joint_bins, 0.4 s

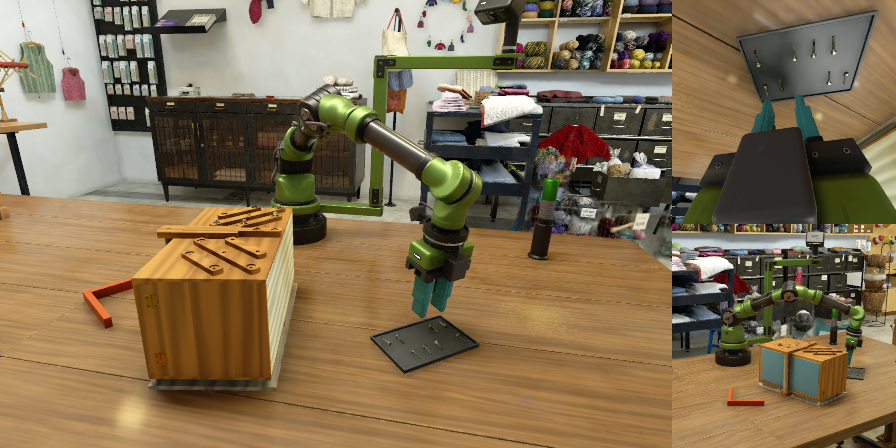R joints -26 60 34 60 -55 91 -11, 392 357 45, -11 -9 -99, 65 -76 0, 31. Camera 1021 324 400, -93 -19 -33, -21 98 1

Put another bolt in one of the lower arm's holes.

128 130 127 130 128 123 132 30
